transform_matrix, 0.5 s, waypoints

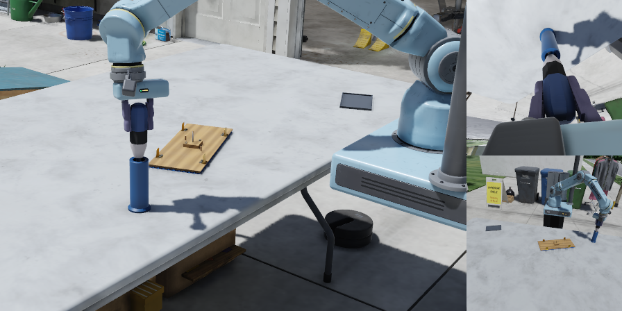R 511 445 186, -15 10 -98, -52 -85 -1, 33. Base. Camera -469 1439 680, 55 -75 -37, -80 -60 4
matrix: 0.840 -0.523 -0.145 0.511 -0.514 -0.852 0.097 0.445 -0.175 -0.007 -0.985 0.186; gripper: 0.033
base: 0.000 0.000 0.000

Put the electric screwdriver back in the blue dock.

matrix: 0.839 -0.524 -0.146 0.510 -0.515 -0.852 0.096 0.447 -0.175 -0.005 -0.985 0.171; gripper: 0.000
